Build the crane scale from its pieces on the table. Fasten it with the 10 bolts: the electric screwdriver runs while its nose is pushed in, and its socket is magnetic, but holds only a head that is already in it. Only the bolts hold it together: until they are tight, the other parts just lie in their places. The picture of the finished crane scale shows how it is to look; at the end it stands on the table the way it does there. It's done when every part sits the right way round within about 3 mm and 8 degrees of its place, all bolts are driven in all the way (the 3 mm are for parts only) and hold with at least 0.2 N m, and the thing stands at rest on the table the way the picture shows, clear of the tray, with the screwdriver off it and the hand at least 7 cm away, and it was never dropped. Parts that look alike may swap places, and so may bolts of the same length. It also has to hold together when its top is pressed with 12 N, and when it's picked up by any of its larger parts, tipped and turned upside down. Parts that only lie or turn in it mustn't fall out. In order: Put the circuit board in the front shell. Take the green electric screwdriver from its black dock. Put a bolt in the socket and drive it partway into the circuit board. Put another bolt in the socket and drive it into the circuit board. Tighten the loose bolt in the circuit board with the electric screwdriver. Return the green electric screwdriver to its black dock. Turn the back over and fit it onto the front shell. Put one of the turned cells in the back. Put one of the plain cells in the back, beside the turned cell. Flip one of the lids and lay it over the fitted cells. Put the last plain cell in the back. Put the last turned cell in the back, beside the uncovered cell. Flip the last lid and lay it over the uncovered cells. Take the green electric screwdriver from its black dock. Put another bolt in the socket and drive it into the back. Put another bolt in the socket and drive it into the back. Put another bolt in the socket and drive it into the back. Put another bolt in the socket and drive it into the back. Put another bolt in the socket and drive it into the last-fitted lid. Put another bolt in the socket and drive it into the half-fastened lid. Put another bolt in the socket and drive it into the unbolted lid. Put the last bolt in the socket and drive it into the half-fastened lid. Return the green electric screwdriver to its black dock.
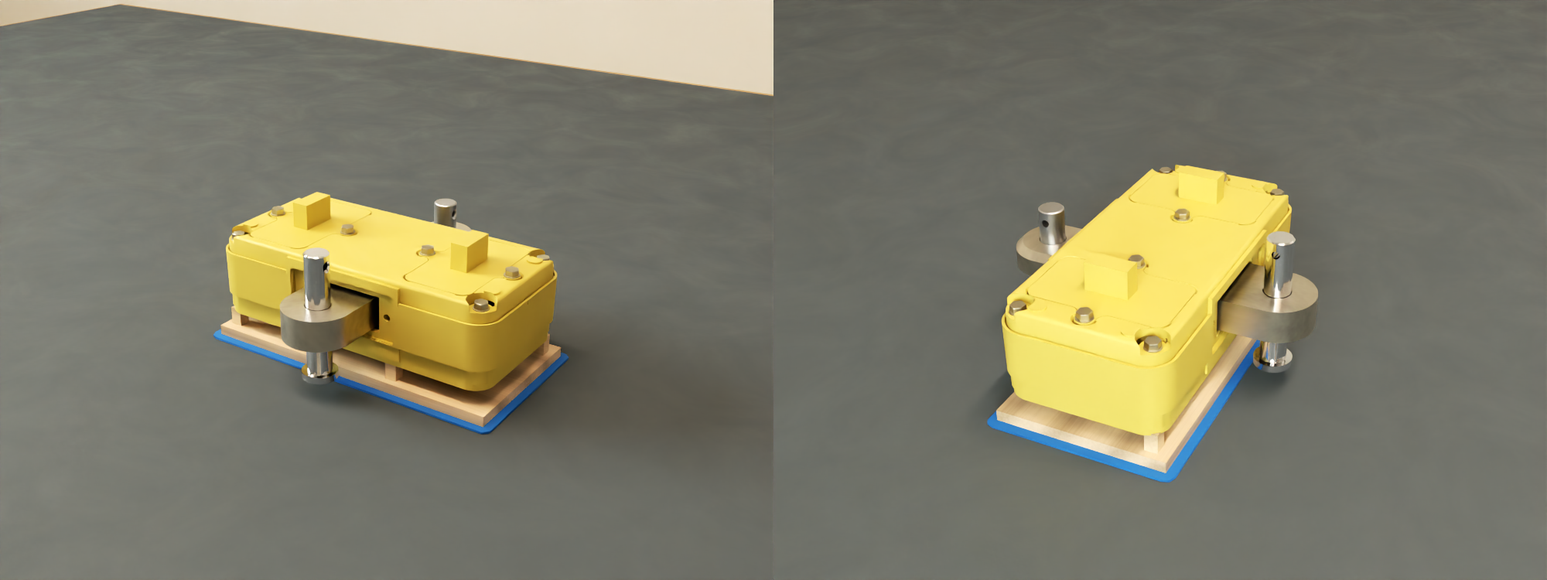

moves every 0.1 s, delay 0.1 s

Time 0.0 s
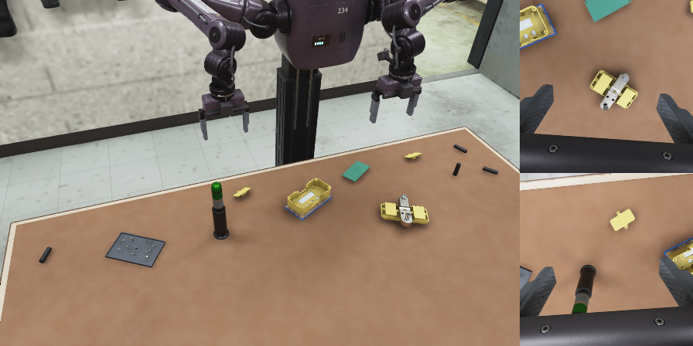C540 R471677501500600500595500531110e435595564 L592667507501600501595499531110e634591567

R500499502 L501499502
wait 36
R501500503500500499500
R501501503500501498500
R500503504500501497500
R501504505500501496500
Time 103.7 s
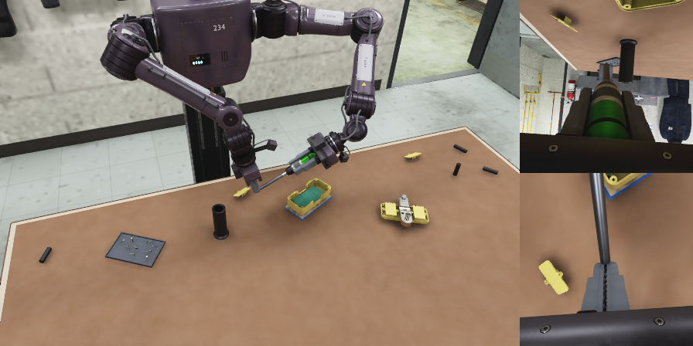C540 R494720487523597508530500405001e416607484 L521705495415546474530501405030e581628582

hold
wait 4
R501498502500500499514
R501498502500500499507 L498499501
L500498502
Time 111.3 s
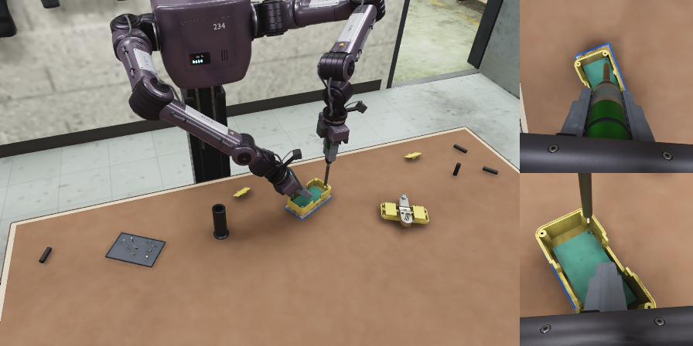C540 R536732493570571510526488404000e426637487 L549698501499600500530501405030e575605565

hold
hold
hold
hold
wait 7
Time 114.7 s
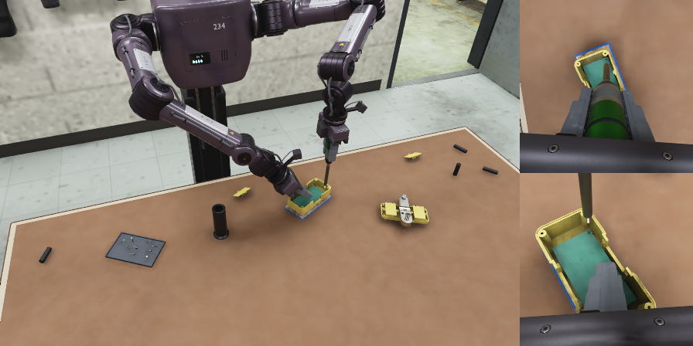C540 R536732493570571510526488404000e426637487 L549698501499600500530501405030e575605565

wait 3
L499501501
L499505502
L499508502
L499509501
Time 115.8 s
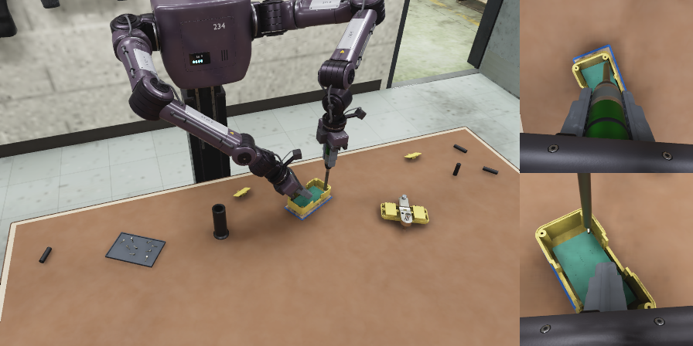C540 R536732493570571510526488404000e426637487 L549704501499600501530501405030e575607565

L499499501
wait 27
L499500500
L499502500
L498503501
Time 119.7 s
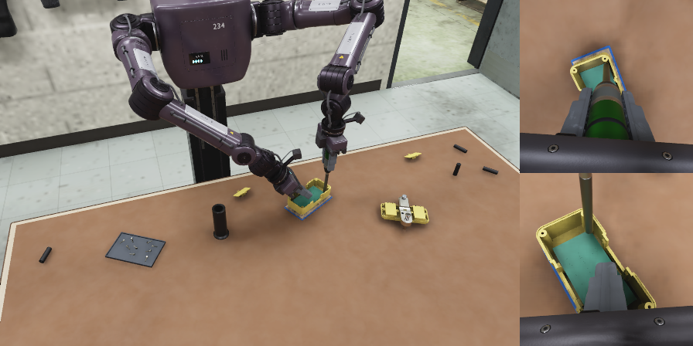C540 R536732493570571510526488404000e426637487 L549707501499600501530501405030e575609563

R499499500
hold
hold
hold
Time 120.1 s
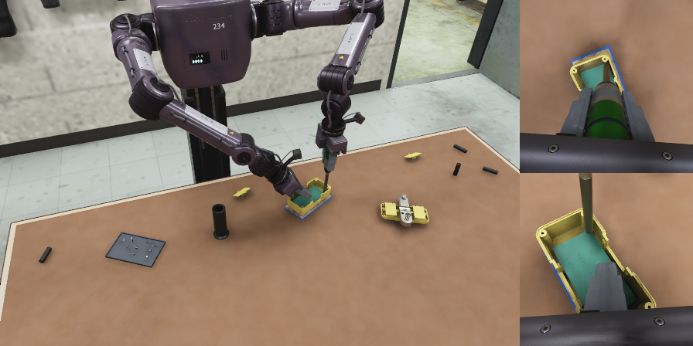C540 R536732493570571510526488404000e426637487 L549707501499600501530501405030e575609563

hold
L499502501
L499502502
hold
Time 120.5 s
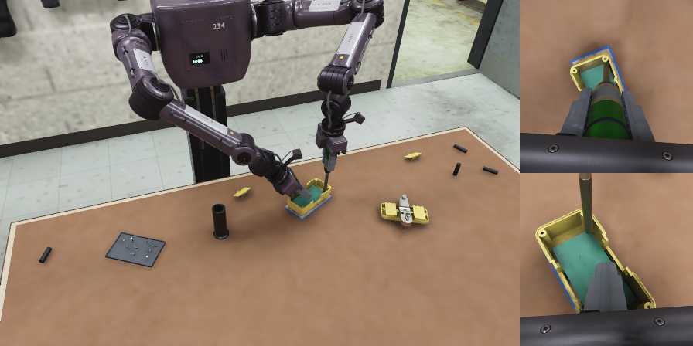C540 R536732493570571510526488404000e426637487 L549707501499600501530501405030e575609563

hold
L498502501
hold
L498502501500500500500
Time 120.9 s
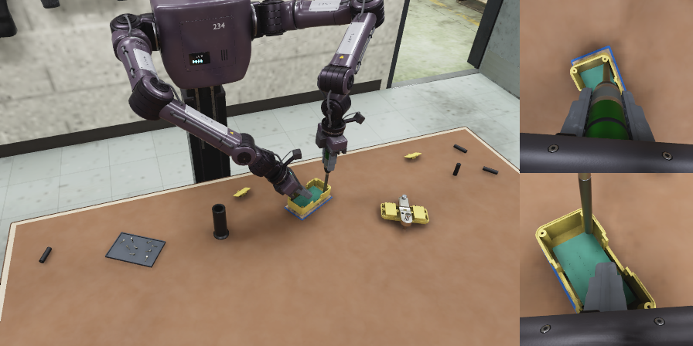C540 R536732493570571510526488404000e426637487 L549707501499600501530501405030e575609563

hold
R499502500 L499502501
R499504500 L500502501
R499504501
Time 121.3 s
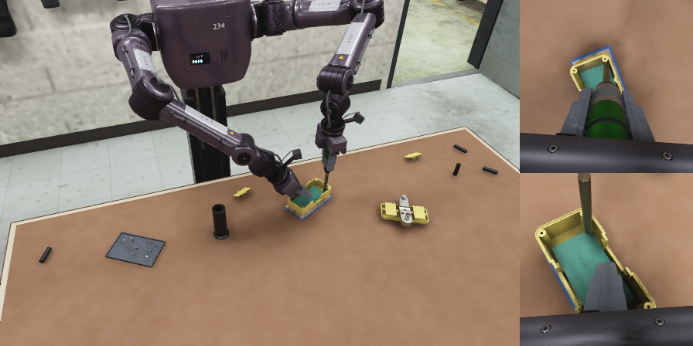C540 R536732493570571510526488404000e426637487 L549707501500600501530501405030e575609563

R499504501
R499504501 L499500501
R499503501 L499499501
R499502500 L499499501
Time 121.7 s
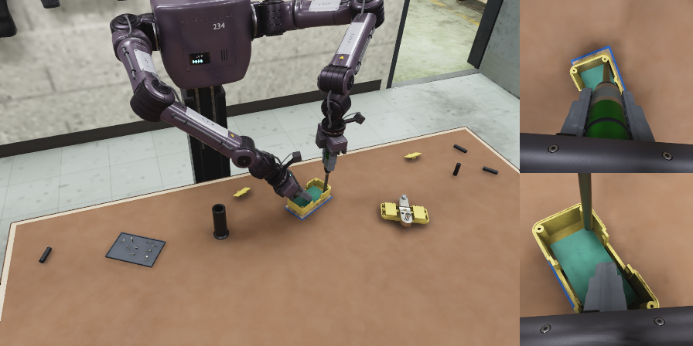C540 R536734493570571510526488404000e427639487 L549707501499600501530501405030e575609563

R499501500 L499499501
R499501501 L499499501
hold
hold
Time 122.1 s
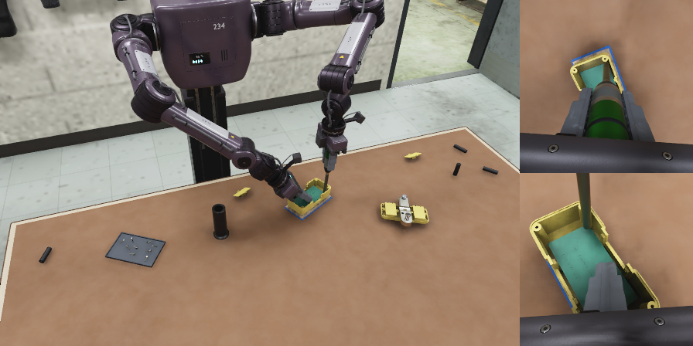C540 R536735493570571510526488404000e427639488 L549707501499600501530501405030e575609563

hold
hold
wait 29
L499498501
L499494501
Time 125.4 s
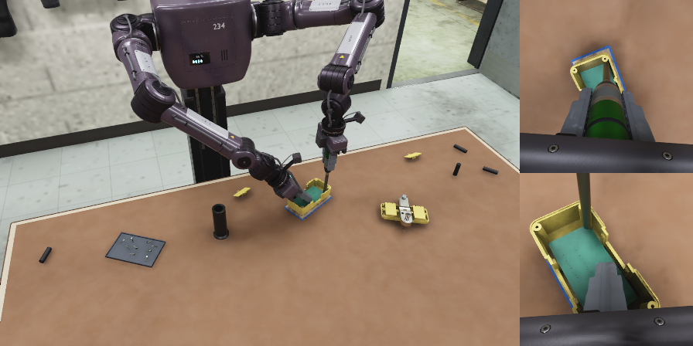C540 R536735493570571510525488404000e427640488 L549707501499600501530501405030e575609563

L498489501
L498483501
L498481501e497491500
L498477500
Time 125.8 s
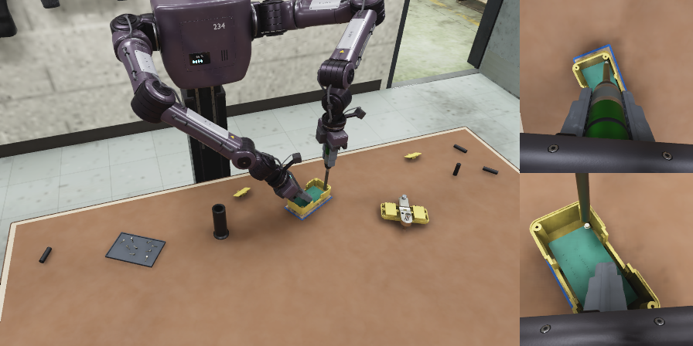C540 R536735493570571510526488404000e427639488 L549702501499600500530501405030e575608565

L499475500
L499478500
L499484501
L499490501
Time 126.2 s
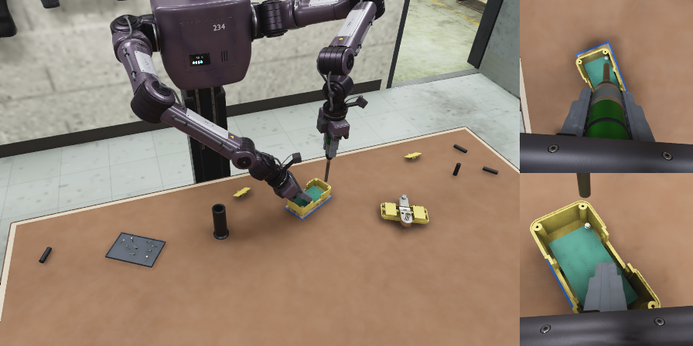C540 R536735493570571510526488404000e427640487 L549693501499600500530501405030e575604566

R499499501
R499495501
R497488500500500500514
R489479498500500499507
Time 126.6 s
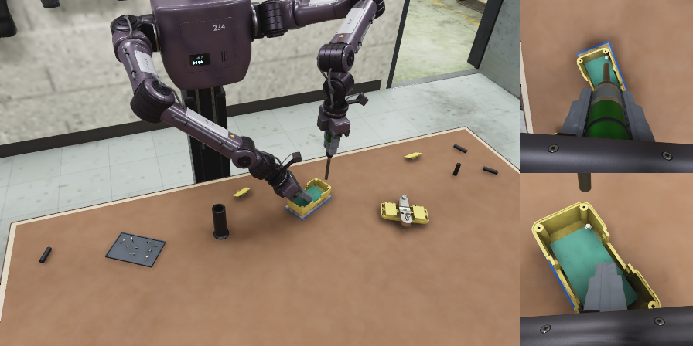C540 R536734493570571510526488404000e427639487 L549692501499600501530501405030e575603567

R479474498500500500509
R468476497500501503500
R459483496500502505500e474474491
R452490495501502507500
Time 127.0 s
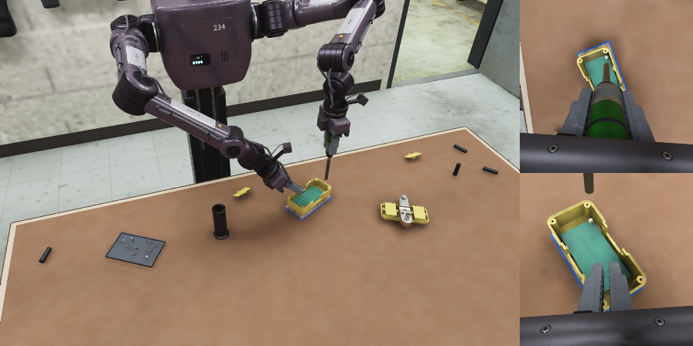C540 R526724491568573509525488404011e418631483 L549692501499600501530501405030e575603567

R449495494501502510500
R448498494501503511500e467489497
R447498495501503511500 Le498497496
R447498496501503511500e469489500
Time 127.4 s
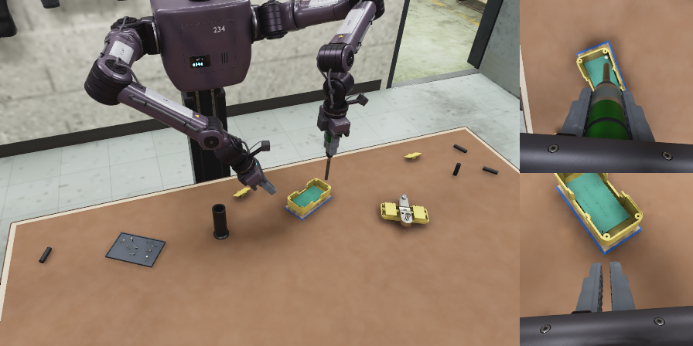C540 R504723489557582507522493403008e404622481 L549692501499600501530501405030e575604567

R448498496500503510500e466496501
R446503496501502511500
R447501493501502511500e471493505
R449501491500503510500e470500506
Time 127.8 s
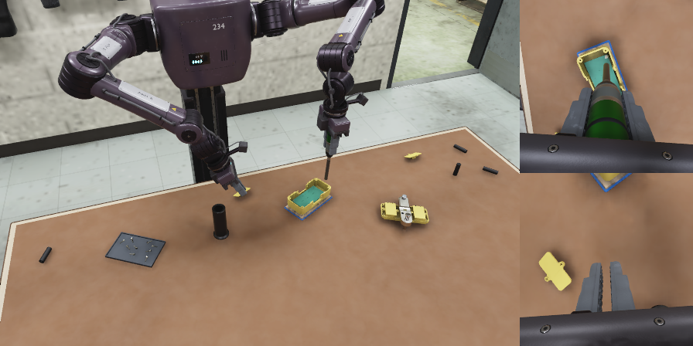C540 R481722486544590506519497402008e389617481 L549692501499600501530501405030e575602567

R450501488500503510500
R451502484500503511500
R452505482500503511500e481500506
R454504478500503510500
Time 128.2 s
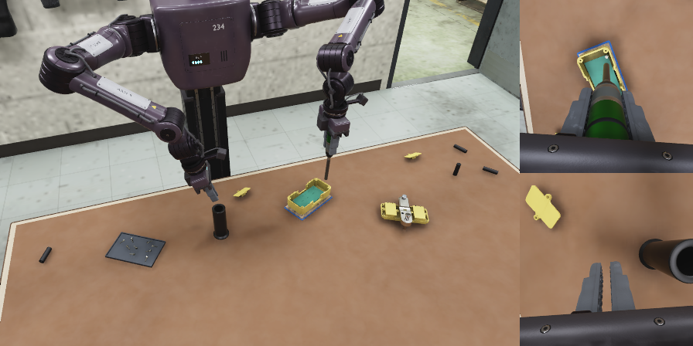C540 R460723480530595504515499401008e377615484 L549692501499600501530501405030e575603567

R455505476500503510500
R457505472499503510500e489505504
R457507471499503510500
R458509470499503510500
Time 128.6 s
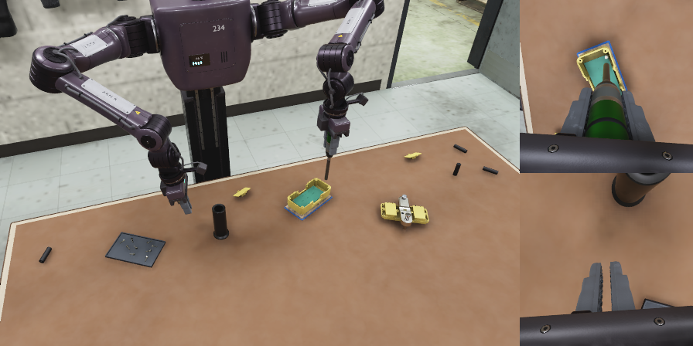C540 R440725468516599502510501400008e369616487 L549692501499600501530501405030e575603567

R459508468499503509500e501504499
R460507468499503509500e500510499
R461508470499504510500
R464509472499503509500
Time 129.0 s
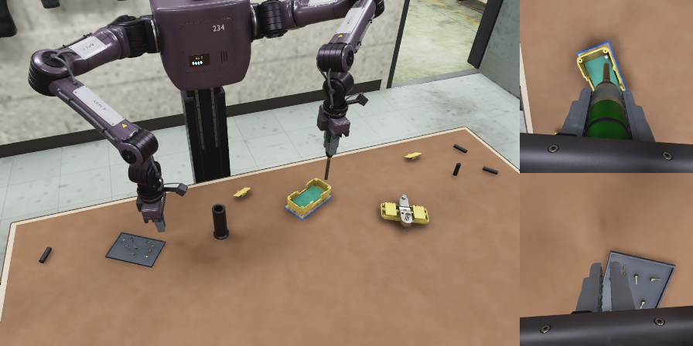C540 R423729454502600501505501400008e367619487 L549692501499600501530501405030e575603567

R470510476499502507500
R482513486499501505500
R493513496e506512497
R498508501 Le499498496
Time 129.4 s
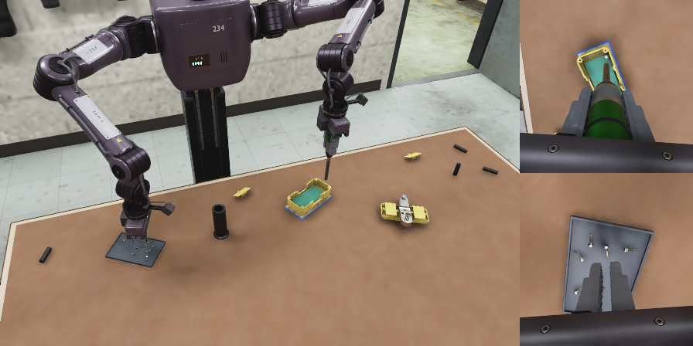C540 R412735446493600500502500400008e371621486 L549692500499600501530501405030e575603567

Re502504499
hold
hold
R500498500
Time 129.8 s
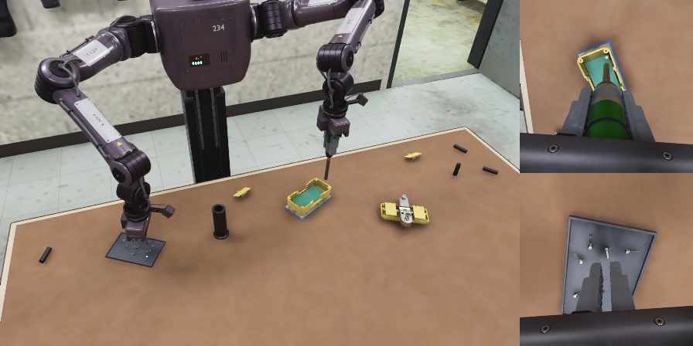C540 R412736446493600500502500400008e371624486 L549692501499600501530501405030e575603567

hold
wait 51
R500500501
R500504501500499500500
R500509501500498499500
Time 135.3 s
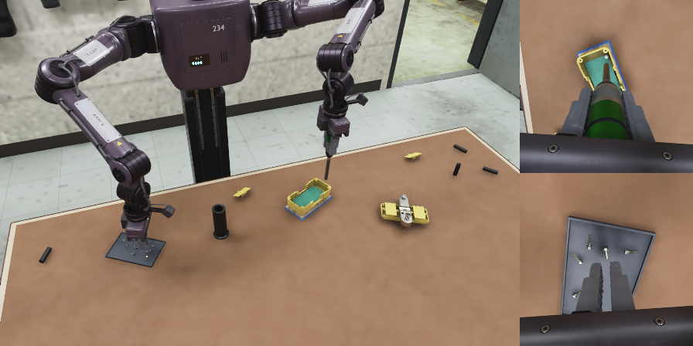C540 R412736446493600500503500400008e371623486 L549692501499600501530501405030e575603567

R500511501500497499500
R500511500
R499508500500499500500
R499506501
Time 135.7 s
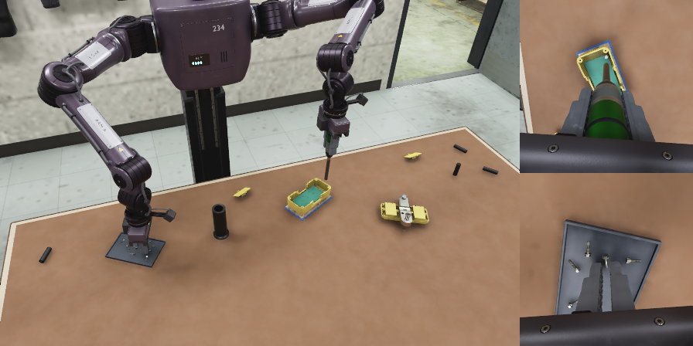C540 R412741445493600500506500400008e372626485 L549692501499600501530501405030e575603567

hold
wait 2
R500501501500500500492
hold
hold
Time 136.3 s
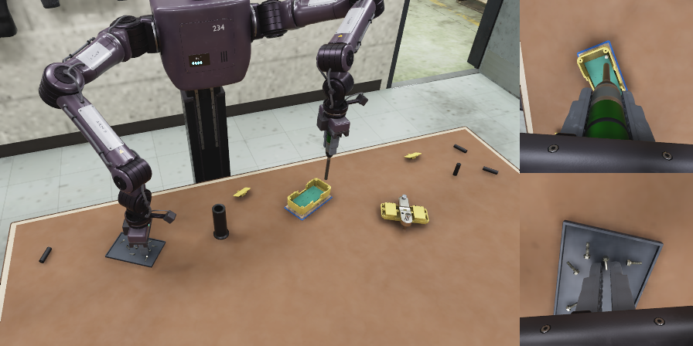C540 R412742445493600500506500400008e372627485 L549692501499600501530501405030e575603567

hold
hold
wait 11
R499500501
R499495502 L498499501499500502500
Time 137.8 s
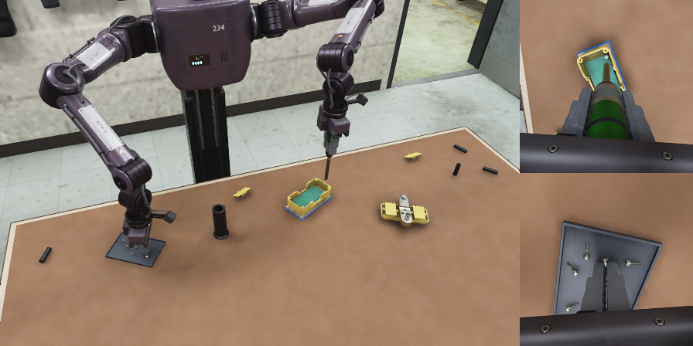C540 R412742445493600500506500400002e373627485 L549692501499600501530501405030e575603567

R499488502 L496498500498500505500
R504480504 L493498501497500510500
R509476508500499499500 L490499501496500515500
R520479518501498497500 L489499500495500517500
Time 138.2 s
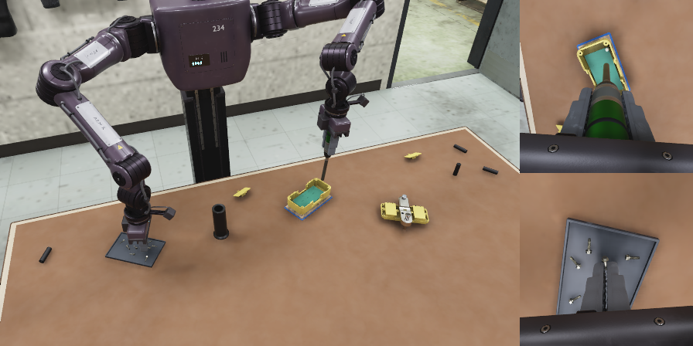C540 R413738446493600500506500400002e371624486 L547692500491600498530501405030e576605570

R531484528501497496500 L489499499494500517500
R537488533501496495500 L490499499494500517500
R540489534501496495500 L490500499494500517500e504510514
R541489535502496495500 L489501499494500517500
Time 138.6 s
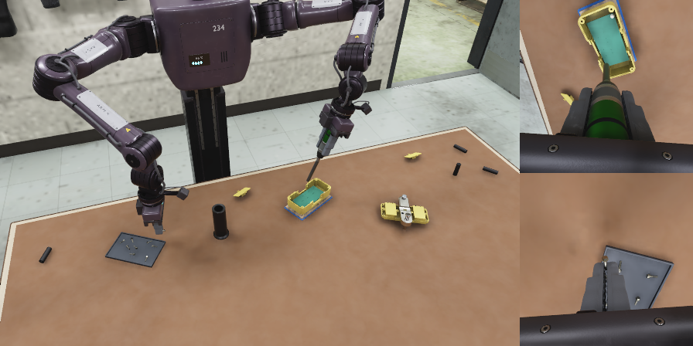C540 R425730456499600500511501401002e370621486 L543692500466594490530501405030e580612579

R541489536502496495500 L489502499495500517500
R540489537501496494500 L489503500495500517500
R541489536501496494500 L489503500494500517500
R543491531501496494500 L489505500494500517500
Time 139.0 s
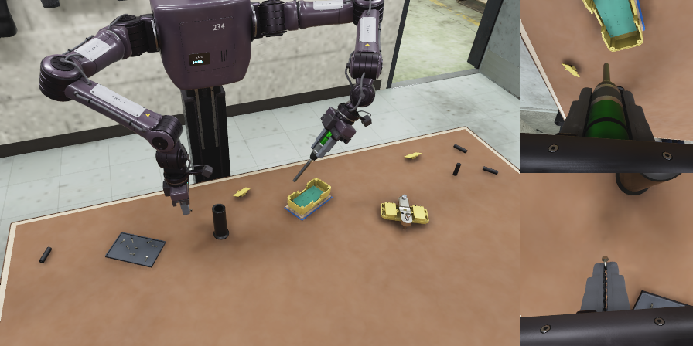C540 R443725472506600502517501401002e374621484 L538693499443580483530501404030e581616585

R544492526501496495500 L489506500495500517500
R546494519502496495500e532501493 L489507499495500517500
R548496512501496494500 L489507499495500516500e500509498
R550498507501496494500 L490505500496500513500
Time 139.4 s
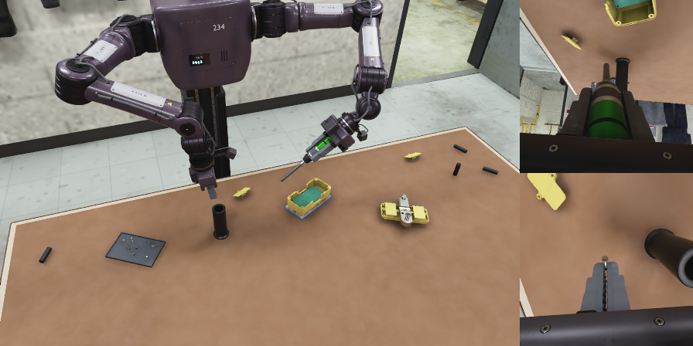C540 R463722483514599505523502403002e386622481 L533696498424561477529501404030e581623588

R551498504501496494500 L489503499496500510500
R547499504500497495500 L488506499498499506500
R541496504500498495500 L488504498499499503500
R529494504500498497500 L488503499499500501500
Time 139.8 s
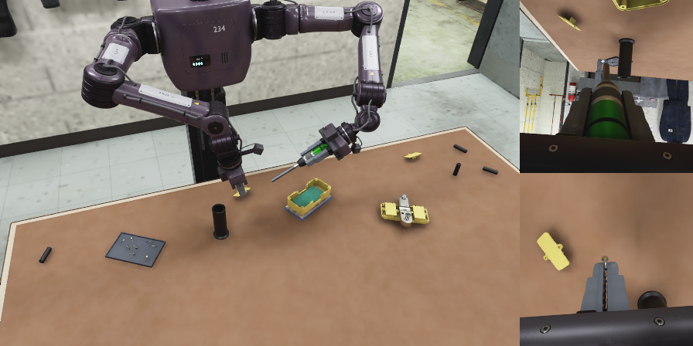C540 R486722485521597507528501404002e402624480 L529699497416547474529501404030e581625587

R517493504 L489503499
R507494503 L493502499
R501497502 L497500500
R499499501
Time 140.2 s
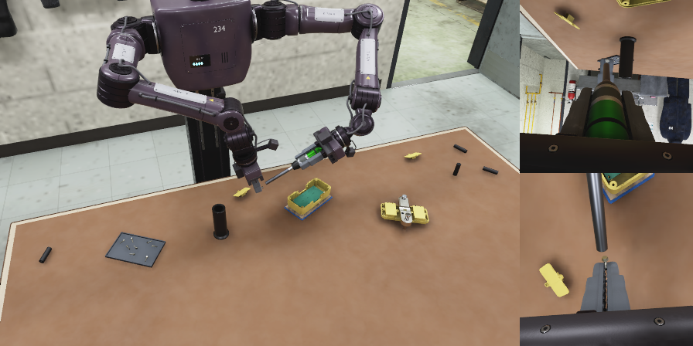C540 R495719487523597508530500405002e409624481 L525701496415546474529500404030e581626585

hold
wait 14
L498501500
L496503500
L495503499
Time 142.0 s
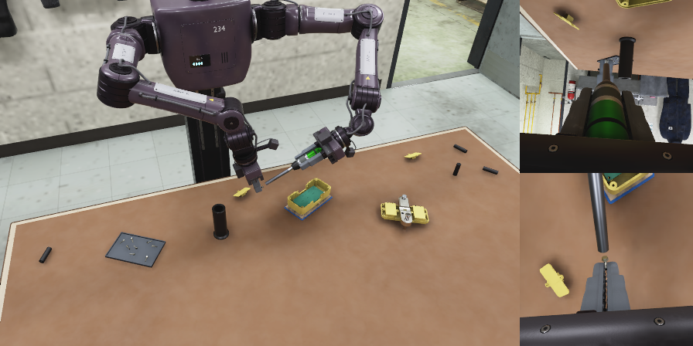C540 R495719487523597508530500405002e409624481 L525702496415546474529500404030e581626585

L496502499
L497501500
hold
hold
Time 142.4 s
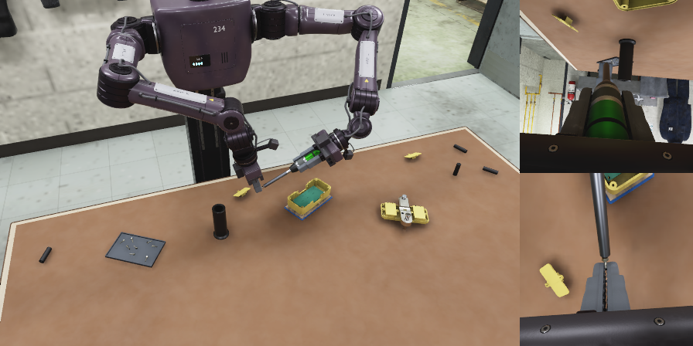C540 R495719487523597508530500405002e409624481 L524703496415546474529500404030e581627583

hold
hold
L499498501
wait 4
L498499501
L497500501
L496500501
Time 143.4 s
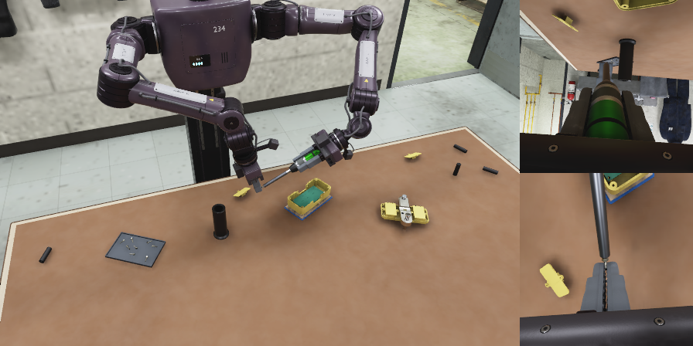C540 R495719487523597508530500405002e409624481 L524703496415546474530500404030e581627584

L495501500
L494501500
R500498501 L494501500
L494501499
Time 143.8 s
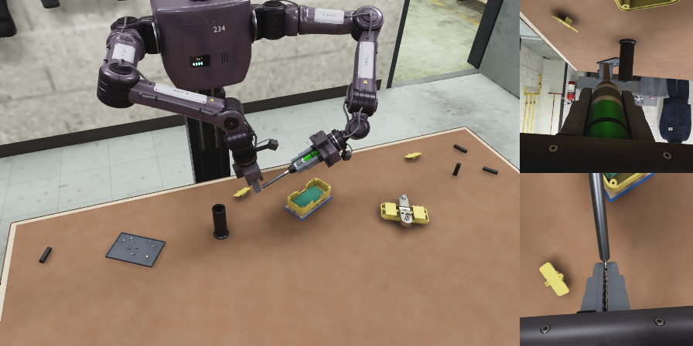C540 R495720487523597508530501405002e409624481 L523704495415546474530500405030e581627583

L494501500
R502497502500500498500
hold
hold
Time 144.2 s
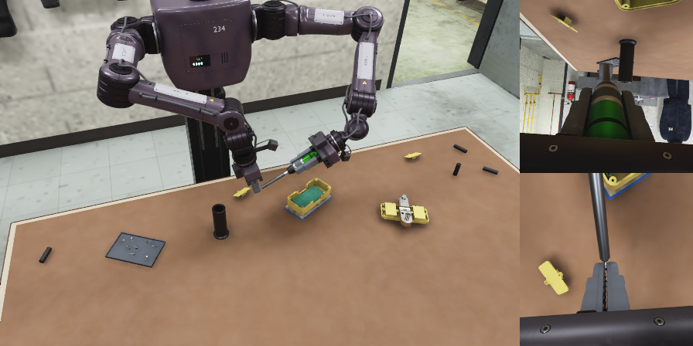C540 R494720487522597507530500405001e409624481 L522704495415546474530500404030e581627582

hold
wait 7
L495500500
hold
L495500500
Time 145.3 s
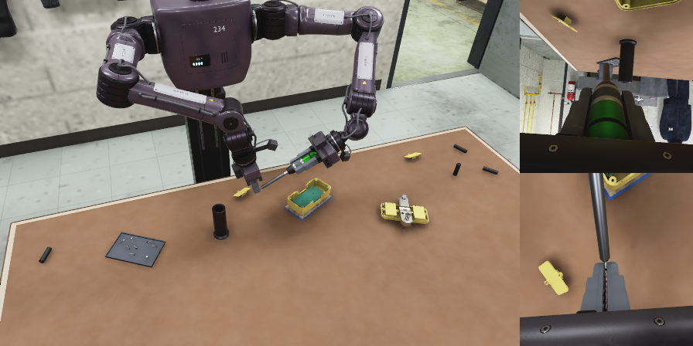C540 R494720487522597507530500405002e409624481 L522704495415546474530500404030e581627582

hold
R503497502
hold
L496500500500500501500
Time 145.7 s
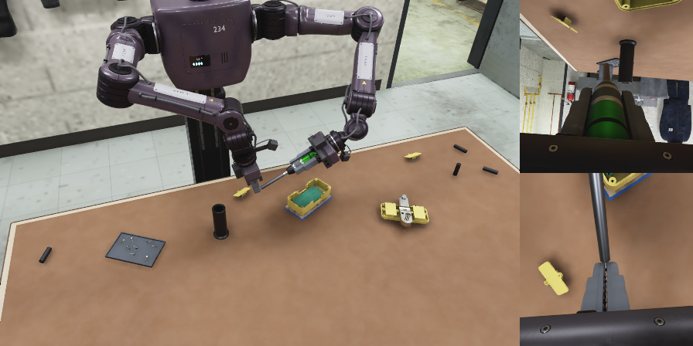C540 R494720487523597507530500405001e409624481 L522705495415547474530500404030e581627582

hold
hold
hold
hold
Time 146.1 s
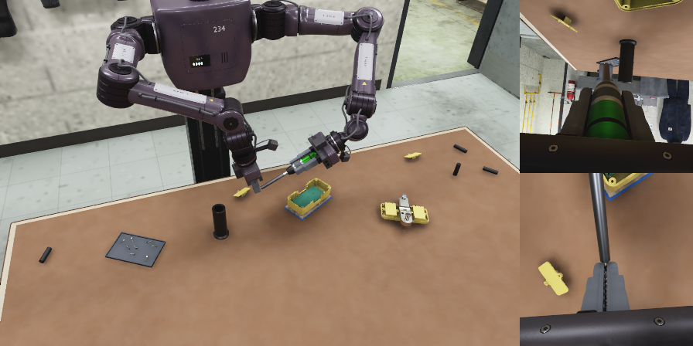C540 R494720487523597507530500405001e409624481 L522705495415546474530501405030e581627582

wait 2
R502498502500500499514 L496499501
R502498502500500499507 L498498501
L500497502
L500497502
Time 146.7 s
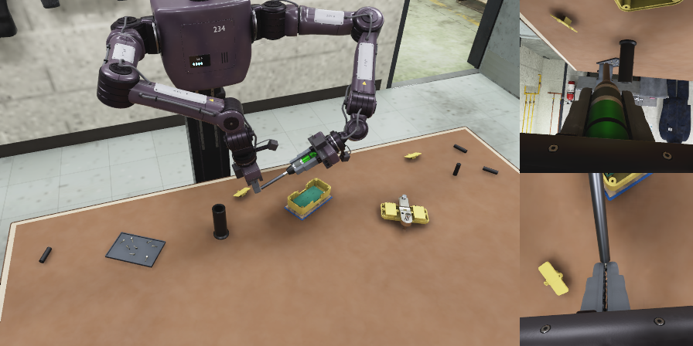C540 R494720487523597507530500404002e409624481 L522705495415546474530501405030e581627582

L501497502
hold
hold
hold
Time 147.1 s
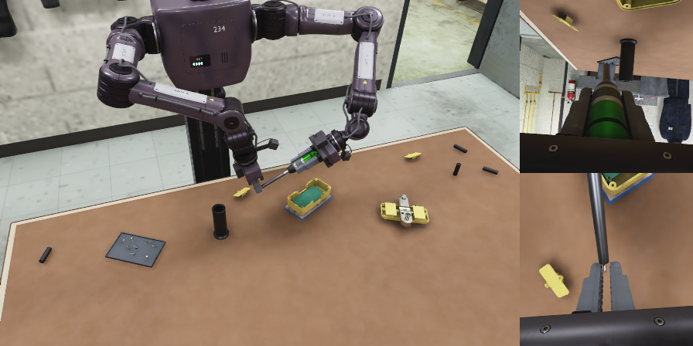C540 R495719487523597507530500405008e409624481 L522704496415546474530501404030e581627583

hold
hold
hold
hold
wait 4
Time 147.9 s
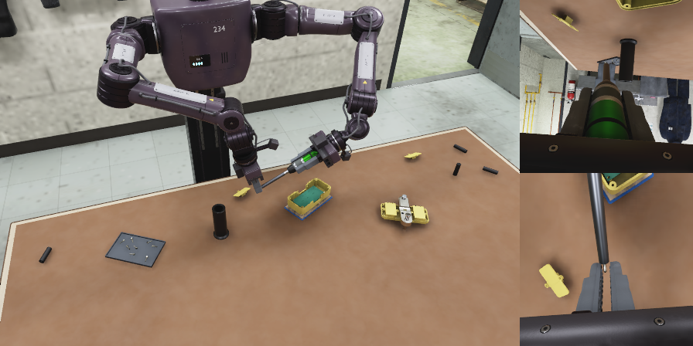C540 R495719487523597507530500405008e409624481 L522704496415546474530501404030e581627583

hold
hold
hold
hold
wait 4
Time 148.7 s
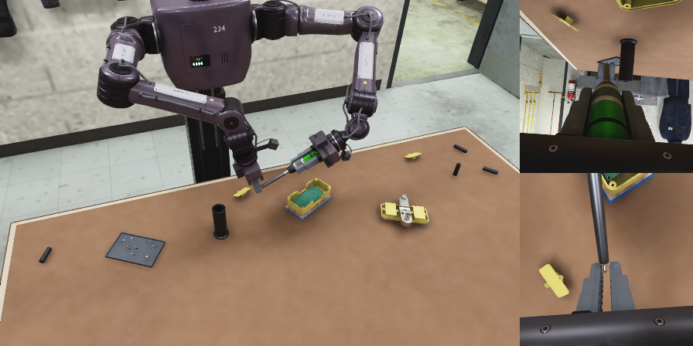C540 R495719487523597507530500405008e409624481 L522704496415546474530501404030e581627583

hold
hold
hold
hold
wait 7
